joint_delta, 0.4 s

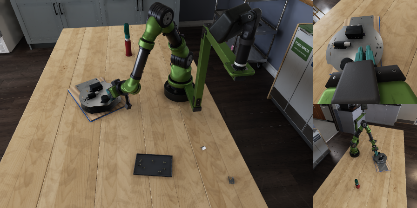R joints -47 30 -13 130 -93 61 137, 368 34 76, 52 -65 -55, -78 -63 1, 11. Camera 250 957 765, -9 -75 -65, -99 13 0

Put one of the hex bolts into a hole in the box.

R428597476486433621572500
